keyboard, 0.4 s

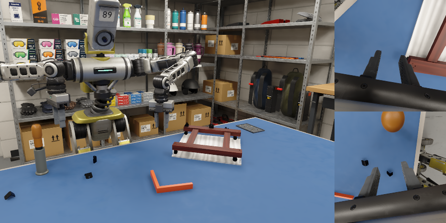R -418 309 942, 0 100 0, -68 0 73, 45. L -20 381 1146, 2 100 4, 96 -1 -28, 37. Base. Camera 507, 0 26 96, 100 -1 0

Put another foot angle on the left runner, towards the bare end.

R> d46 f58 w31 q11 x6
